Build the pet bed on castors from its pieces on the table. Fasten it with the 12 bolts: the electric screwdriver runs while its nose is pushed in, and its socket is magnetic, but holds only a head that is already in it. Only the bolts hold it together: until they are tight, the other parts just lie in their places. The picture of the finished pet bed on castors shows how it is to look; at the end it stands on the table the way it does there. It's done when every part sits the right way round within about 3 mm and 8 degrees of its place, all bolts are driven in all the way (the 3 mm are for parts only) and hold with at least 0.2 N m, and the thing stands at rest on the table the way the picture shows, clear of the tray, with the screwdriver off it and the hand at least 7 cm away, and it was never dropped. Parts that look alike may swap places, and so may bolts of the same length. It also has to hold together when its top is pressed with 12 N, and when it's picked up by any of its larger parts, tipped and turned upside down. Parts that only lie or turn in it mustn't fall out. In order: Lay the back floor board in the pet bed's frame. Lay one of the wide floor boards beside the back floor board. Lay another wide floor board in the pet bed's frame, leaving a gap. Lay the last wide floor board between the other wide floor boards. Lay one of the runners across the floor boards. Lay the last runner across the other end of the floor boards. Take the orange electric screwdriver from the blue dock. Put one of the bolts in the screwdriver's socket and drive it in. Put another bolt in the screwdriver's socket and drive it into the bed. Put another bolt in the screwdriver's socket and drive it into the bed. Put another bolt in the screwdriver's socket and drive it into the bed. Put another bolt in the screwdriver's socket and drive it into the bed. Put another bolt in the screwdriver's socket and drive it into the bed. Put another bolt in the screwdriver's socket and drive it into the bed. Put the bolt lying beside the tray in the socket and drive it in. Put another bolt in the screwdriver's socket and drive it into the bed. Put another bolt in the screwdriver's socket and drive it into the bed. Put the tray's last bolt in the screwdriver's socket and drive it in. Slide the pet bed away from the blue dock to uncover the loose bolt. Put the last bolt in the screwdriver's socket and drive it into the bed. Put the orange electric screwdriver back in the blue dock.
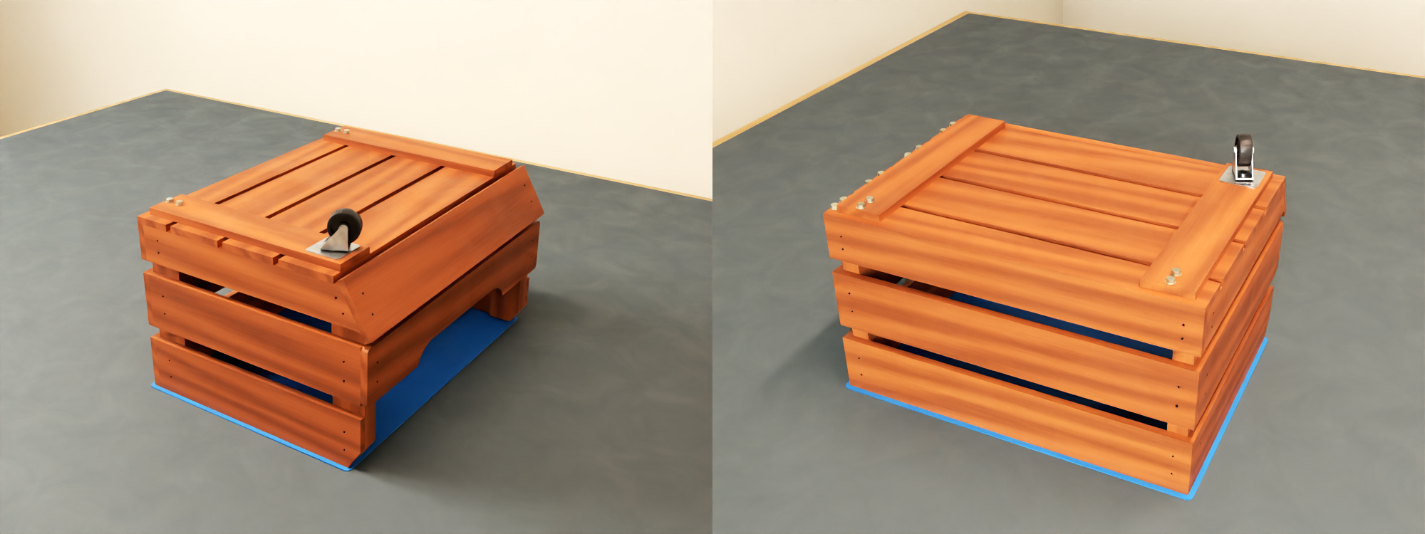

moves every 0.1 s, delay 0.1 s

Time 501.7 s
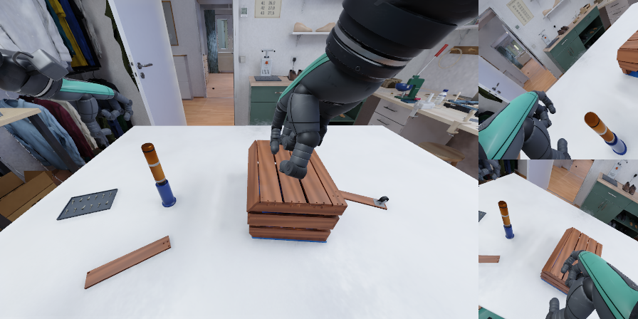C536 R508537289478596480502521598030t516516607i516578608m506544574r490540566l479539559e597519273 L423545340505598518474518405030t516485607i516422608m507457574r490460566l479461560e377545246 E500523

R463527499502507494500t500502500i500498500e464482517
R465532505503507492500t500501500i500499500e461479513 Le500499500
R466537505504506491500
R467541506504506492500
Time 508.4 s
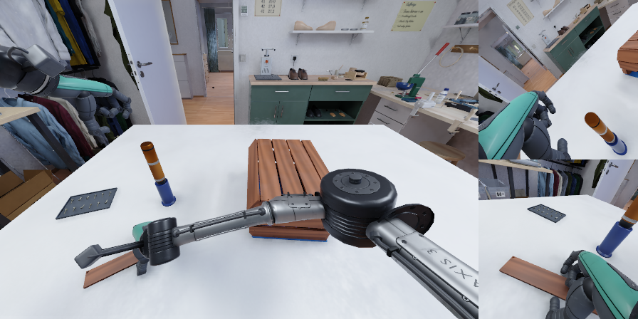C536 R432617293465591479451501587028t516517607i516577608m506544574r490540566l479539559e545556286 L423544339505598517474518405030t516485607i516422608m507457574r490460566l479461560e377544246 E500523

Rt501500500
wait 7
Ri500499500
hold
Rt499499499
hold
hold
hold
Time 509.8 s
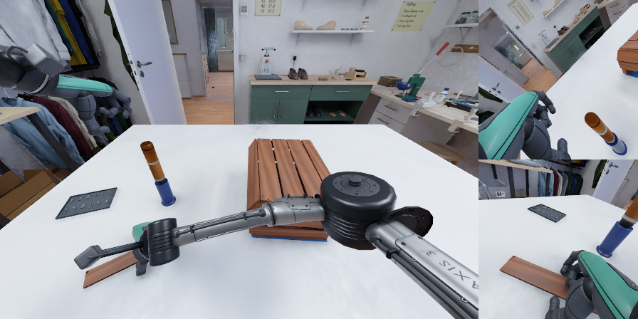C536 R432617293465591479451501587027t516518606i516576607m506544574r490540566l479539559e545556286 L423544339505598517474518405030t516485607i516422608m507457574r490460566l479461560e377544246 E500523

hold
Ri500501500
Rt500501500i500499500
Rt501505500i501495500
hold
Ri501495500
Rt500502500i500496500
Rt499500500i499500500
Rt499499500i500498500
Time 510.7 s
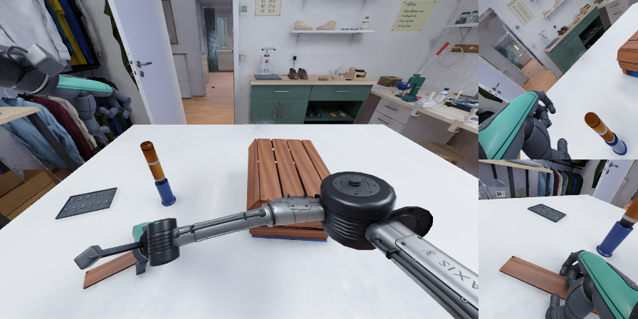C536 R432617293465591479451501587021t516521606i517571608m506544574r490540566l479539559e545556286 L423544339505598517474518405030t516485607i516422608m507457574r490460566l479461560e377544246 E500523

Rt500502499i501496498m500500497r500500497l500500498
Rt500503499i501495498l501500497
Rt501505499i501494498m500500497r500500497
Rm500500497r500500497l501501497
Rm500500497r500500497
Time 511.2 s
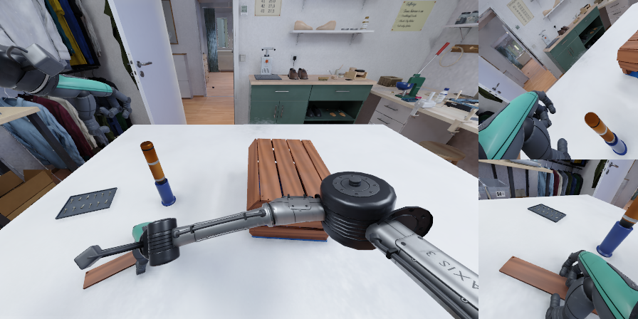C536 R432617293465591479451501587020t517522606i517570607m506544570r490540562l479539556e545556286 L423544339505598517474518405030t516485607i516422608m507457574r490460566l479461560e377544246 E500523

Rt500505499m500500497r500500497l500500498
Rm500500497r500500497l500500498
Rm500500497l500500498
Rm500500497r500501497l500501498
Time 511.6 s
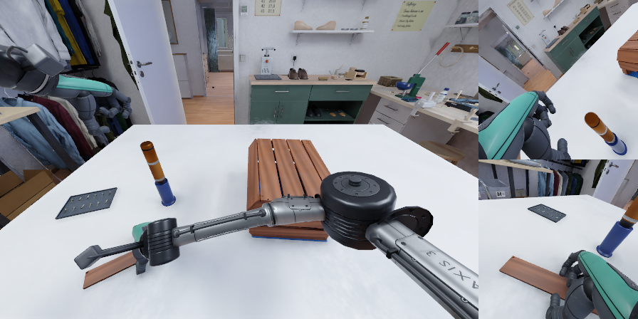C536 R432617293465591479451501587019t517522607i517570607m506544566r490540559l479540553e545556286 L423544339505598517474518405030t516485607i516422608m507457574r490460566l479461560e377544246 E500523

Rm500500497l500501498
R500500500m500501498
R500499500m500501498r499501499l500501499
R500496500
R499492500r499501499
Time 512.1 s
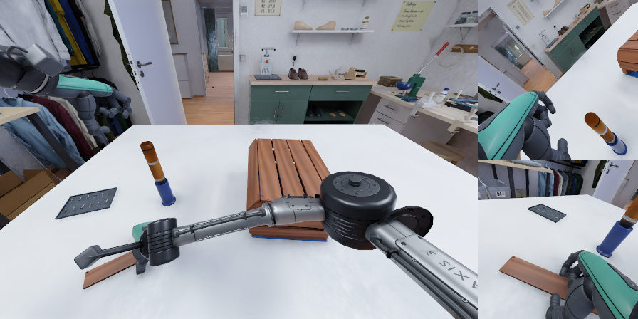C536 R432616293465591479451501587020t517522607i517570607m506545563r490541557l479541551e546556286 L423544339505598517474518405030t516485607i516422608m507457574r490460566l479461560e377544246 E500523

R497486499r500502499
R495481497e498502499
R495480497e498507498
R496484498e499507498
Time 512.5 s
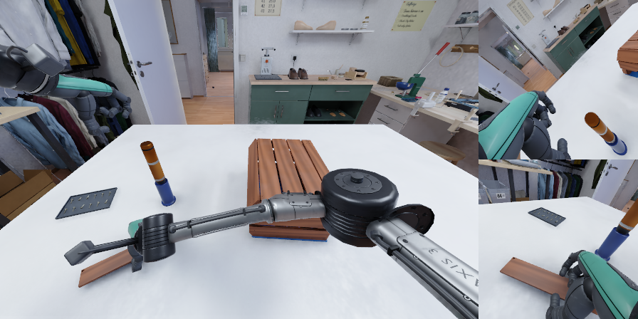C536 R431610293465591479451501587020t517522607i517570607m506545563r490543556l478542551e545556286 L423544339505598517474518405030t516485607i516422608m507457574r490460566l479461560e377544246 E500523

R497490499
R499495499
Rt501505498i501494499
hold
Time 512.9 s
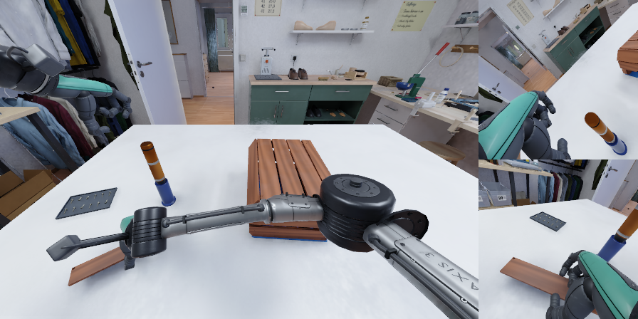C536 R430607292465591479451501587020t517522607i517570607m506545563r490543556l478542551e545557286 L423544339505598517474518405030t516485607i516422608m507457574r490460566l479461560e377544246 E500523

hold
Rt500505498
hold
hold
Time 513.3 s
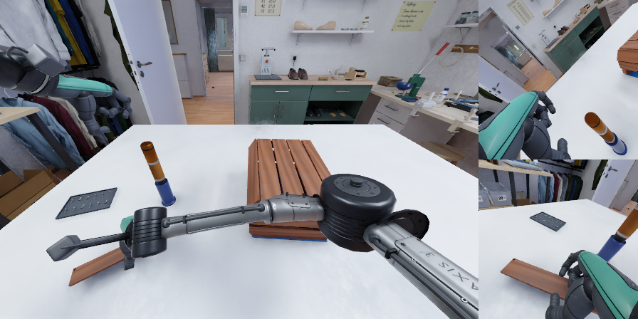C536 R430607292465591479451501587020t517523607i517570608m506545563r490543556l478542551e545557286 L423544339505598517474518405030t516485607i516422608m507457574r490460566l479461560e377544246 E500523

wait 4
Ri501494497
hold
hold
hold
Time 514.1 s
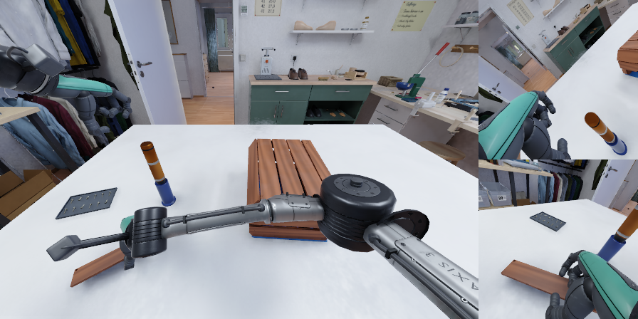C536 R430607292465591479451501587019t517523607i517570608m506545563r490543556l478542551e545557286 L423544339505598517474518405030t516485607i516422608m507457574r490460566l479461560e377544246 E500523

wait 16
Rt499504498
hold
hold
hold
hold
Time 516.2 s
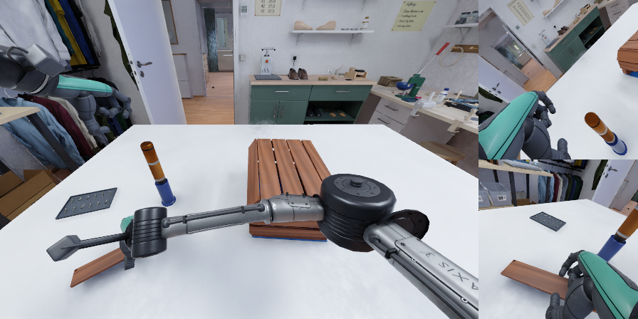C536 R430607292465591479451501587019t517523607i517570608m506545563r490543556l478542551e545557286 L423544339505598517474518405030t516485607i516422608m507457574r490460566l479461560e377544246 E500523

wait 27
R503496499499502499500
R507491497498504499500
R515483495495508498500
R524475492492513496500
R530469490491517494500
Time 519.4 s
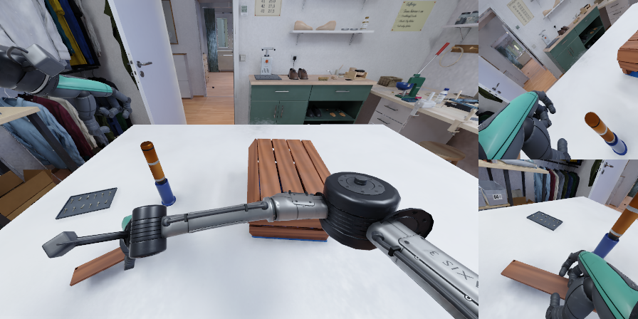C536 R435602291465591478458506591019t517523607i517570608m506545563r490543556l478542551e548555287 L423544339505598517474518405030t516485607i516422608m507457574r490460566l479461560e377544246 E500523

R532466488490518494500
R533465487489518494500 L501495498501501500500
R534464487489518493500 L502489497502502499500
R535464488489518493500e508482503 L504477495504505498500
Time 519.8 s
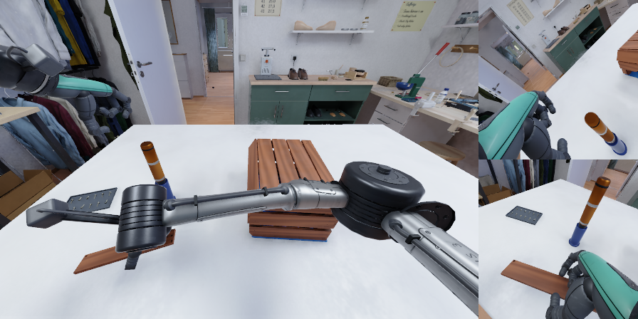C536 R448588285466590474484522596019t517523607i517570608m506545563r490543556l478542551e553550288 L424543339505598518474519405030t516485607i516422608m507457574r490460566l479461560e377544245 E500523

R534464488489518493500e508478503 L505466492506508496500
R534465488489518493500e511466502 L507457490508509495500
R533464488489518493500e514453500 L507454488509510495500
R533464487488518495500e520448497 L508454488509511495500
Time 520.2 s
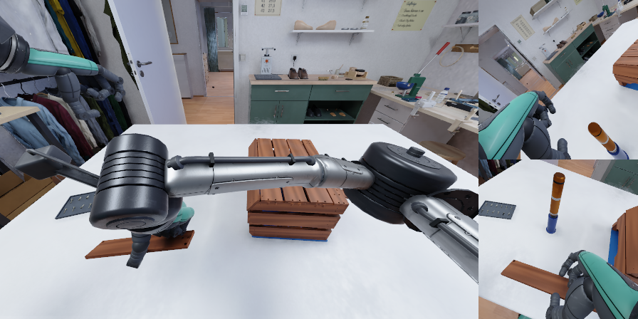C536 R462573280466589469512536593019t517523607i517570608m506545563r490543556l478542551e558536289 L426528336513596526465529411030t516485607i516422608m507457574r490460566l479461560e377541246 E500523

R532465486487518497500e522460495 L509455488509511495500t500499500
R529466484485518501500 L510454489509510495500
R526467481483518505500 L509453489509510495500
R523469481483517509500t500504498 L509456488510511494500
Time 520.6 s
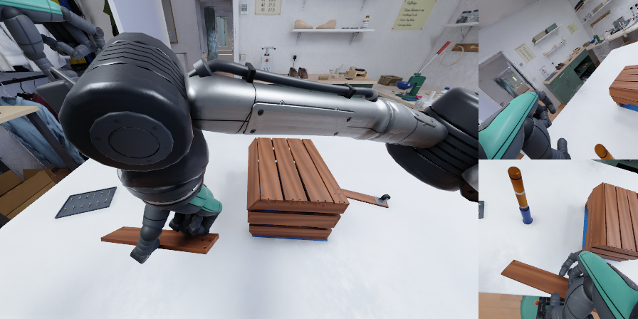C536 R474558273458583463535552578019t517523607i517570608m506545563r490543556l478542551e568526286 L430508331524590536455543422029t516484607i516422608m507457574r490460566l479461560e379539250 E500523

R518470486484516512500 L509461487511512494500
R510473499486513516500 L510470486512514493500
R500477513489510520500 L512479484514517492500i499501500
R492480524492508524500 L513486484515518491500
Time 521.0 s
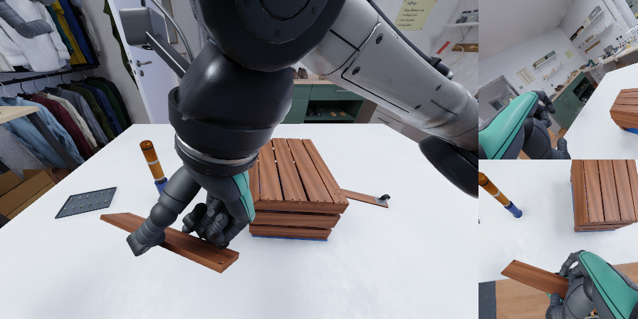C536 R479546270435564459536573557019t517523607i517570608m506545563r490543556l478542551e579531284 L435493326539581544446559440029t516484607i516422608m507457574r490460566l479461560e380540252 E500523

R488482529494508526500e522524492 L514489483516519491500i500501500e499518495
R487483531495508526500 L514490483516519491500
R487483532496507526500t500504499 L515491482516519491500
R487484533496507526500 L514499483515519491500
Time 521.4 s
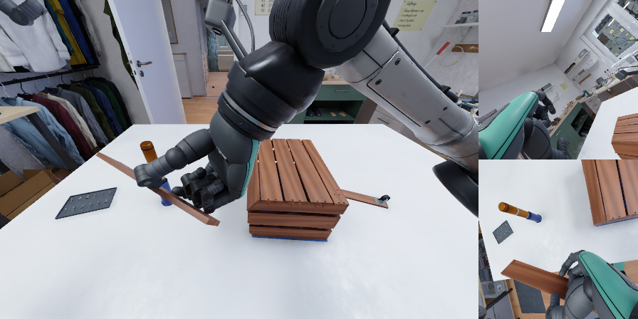C536 R473538282413533464513587548019t517523607i517570608m506545563r490543556l478542551e586542282 L441488319561563548443577471029t516484607i516423608m507457574r490460566l479461560e381548252 E500523

R486484534496508526500 L513510485515518491500
R486484532496508526500 L512524487514517492500
R486485530496508525500t500504498 L511537487512516493500t500499499i500501500
R489487524497506521500 L511545487512515493500
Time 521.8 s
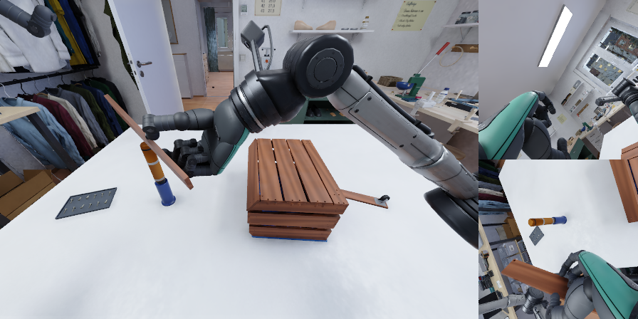C536 R467530296404497473485589542019t517523607i517569608m506545563r490543556l478542551e587553280 L447493312579545542449586503029t516484607i516423608m507457574r490460566l479461560e388566254 E500523

R492490517498504515500 L512548487512515493500
R495494510499503509500 L512548488512515494500
L512546489511514495500e530538492
L510538491509512496500
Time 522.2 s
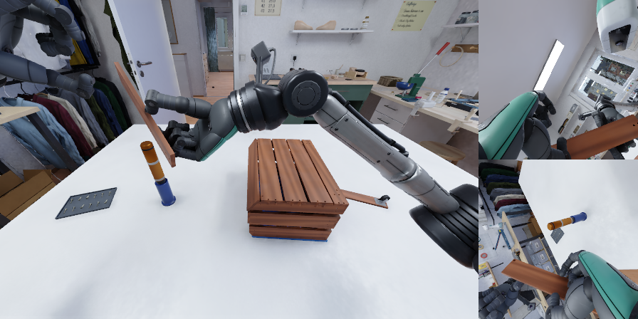C536 R464525303405478478471586541019t517523607i517570608m506545563r490543556l478542551e585558279 L452512307590530532461588527027t516482606i516424608m507457574r490460566l479461560e401586251 E500523

L508526493506509497500
L505514496503505499500
L502506498501502500500
hold
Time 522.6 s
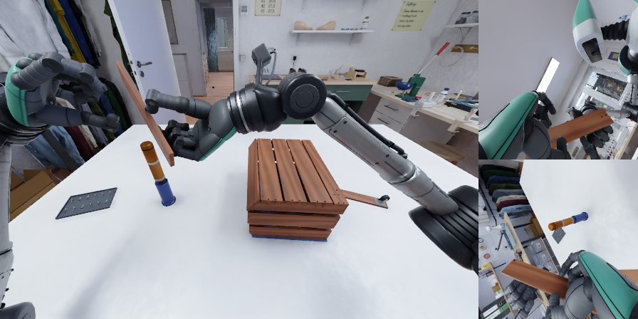C536 R464526303405478478471586541019t517523607i517570608m506545563r490543556l478542551e586558279 L454521304594524525468587538027t516482606i516424608m507457574r490460566l479461560e406591250 E500523

hold
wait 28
Rt499504498
hold
hold
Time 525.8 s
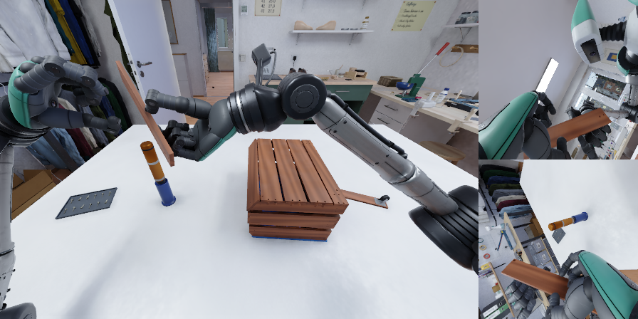C536 R464526303405478478471586541019t517523607i517570608m506545563r490543556l478542551e586558279 L454521304594524524468587538027t516482606i516424608m507457574r490460566l479461560e406591250 E500523

hold
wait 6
L501500501
L503499503
Rt500504498 L506499505
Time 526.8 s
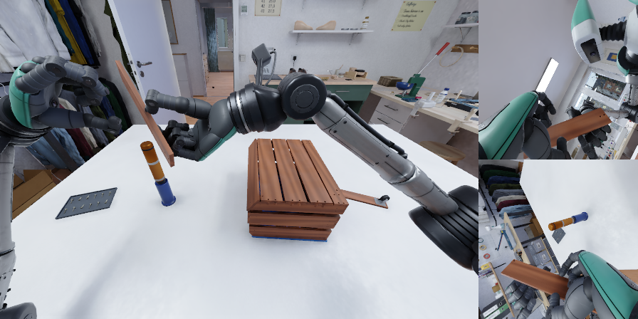C536 R464526303405478478471586541019t517523607i517570608m506545563r490543556l478542551e586558279 L455521305594524524468587538027t516482606i516424608m507457574r490460566l479461560e406591250 E500523

L510500508499501501500
L511500509
L510500508
L507500507
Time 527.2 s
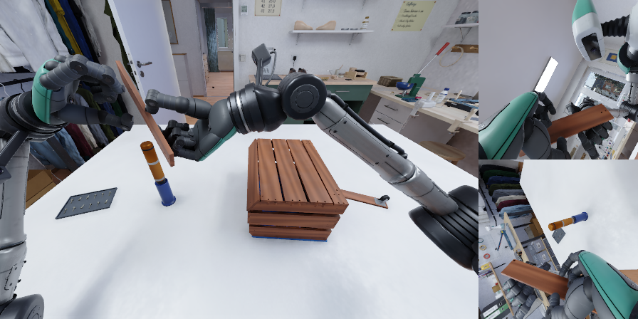C536 R464526303405478479471586541019t517523607i517570608m506545563r490543556l478542551e586558279 L459521308594525523468587537027t516482606i516424608m507457574r490460566l479461560e407590253 E500523

L506500505
L504500503
L503500502
hold
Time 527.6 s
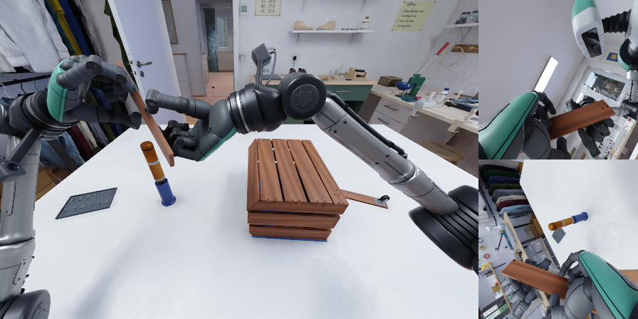C536 R464526303405478478471586541019t517523607i517570608m506545563r490543556l478542551e586558279 L461521310594525523468587537027t516482606i516424608m507457574r490460566l479461560e408589254 E500523

L501499501
hold
L500500500499500500500
hold
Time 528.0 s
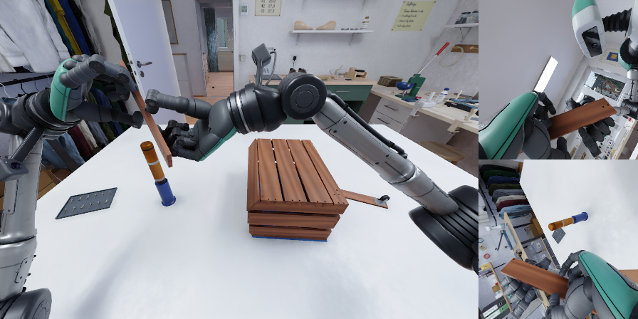C536 R464526303405478478471586541019t517523607i517570608m506545563r490543556l478542551e586558279 L461521310594525523468587537027t516482606i516424608m507457574r490460566l479461560e408589255 E500523

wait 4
Lt500498500i500502500
Lt501495500i501505500
hold
Li501505500
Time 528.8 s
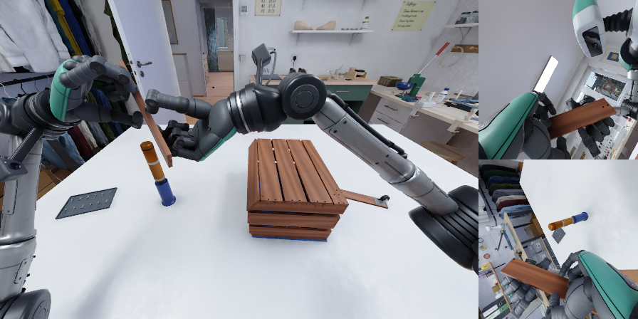C536 R464526303405478478471586541019t517523607i517570608m506545563r490543556l478542551e586558279 L461521310594525523468587536023t516480606i517427608m507457574r490460566l479461560e408589255 E500523

Lt500498500i500504500
Lt500499500i499500500
Lt500502500i500501500
Lt500501499i501503499m500500499l500500499
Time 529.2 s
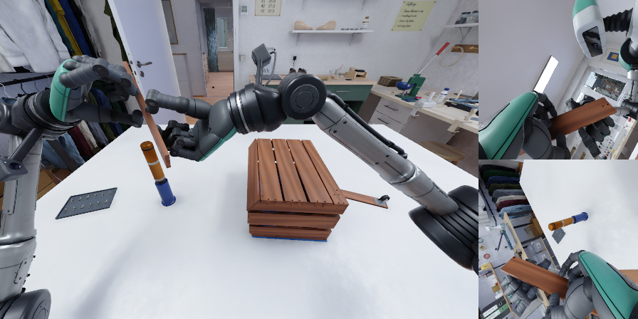C536 R464526303405478479471586541019t518523607i517570608m506545563r490543556l478542551e586558279 L461521310594525523468587536019t517477607i517429608m507457574r490460566l479461560e408589255 E500523

Lt500497499i501507498m500500497r500500497l500500498
Lt500497499i501506498l501500497
Lt500496499m500500497r500500497
Lt500495499i501507498m500500497r500500497l501499497
